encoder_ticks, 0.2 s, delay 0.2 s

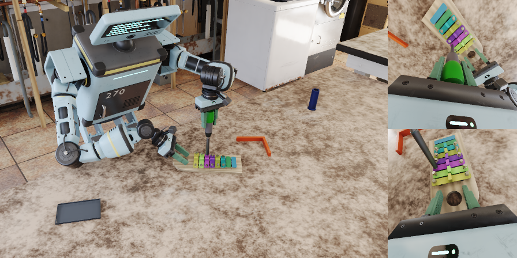R joints 74 22 -60 111 -149 62 23, 527 40 27, 51 58 -63, 76 -66 0, 48. L joints 115 24 -63 87 81 -113 53, 559 131 179, 0 0 -100, -12 -99 0, 38. Torso joints 328. Base. Camera 1486 -697 915, -66 54 -53, 62 79 3
2892,2296,1365,3314,356,2752,2304,48,3351,2318,1329,3037,2971,760,2652,38,328,0,0,2048

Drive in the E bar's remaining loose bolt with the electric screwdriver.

2892,2294,1362,3308,356,2754,2303,48,3344,2319,1326,3038,2967,766,2649,28,327,0,0,2048
